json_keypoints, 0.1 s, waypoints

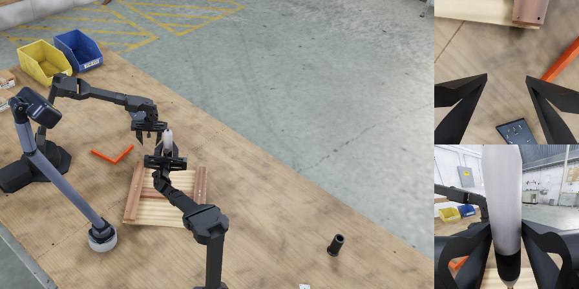R 325 7 273, 75 66 -1, 66 -75 1, 32. L 418 216 76, 0 0 -100, -68 73 0, 54. Camera -453 -778 1339, 59 43 -69, 66 -74 10
{"right": {"points": [234.3, -71.9, 274.3, 307.9, 26.3, 273.1, 341.9, -12.8, 273.8]}, "left": {"points": [418.4, 215.5, 195.8, 392.5, 242.9, 76.0, 443.1, 188.6, 75.6]}}

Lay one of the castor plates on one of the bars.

{"right": {"points": [275.9, -87.9, 274.6, 360.7, -0.3, 273.2, 385.4, -34.5, 273.7]}, "left": {"points": [434.6, 257.2, 195.8, 410.1, 285.0, 75.8, 458.9, 229.6, 75.8]}}
